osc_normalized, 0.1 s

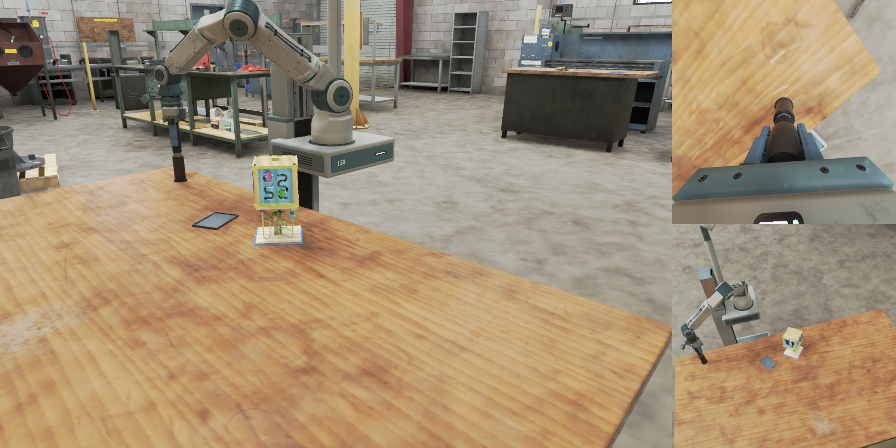R -319 -392 902, 0 0 -100, -78 63 0, 37. Base. Camera 1285 -1206 1231, -66 66 -35, 71 71 0

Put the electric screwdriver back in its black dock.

[0.000, 0.000, -0.002, 0.000, 0.005, 0.000, -0.09, 0.000, 0.000, 0.000]
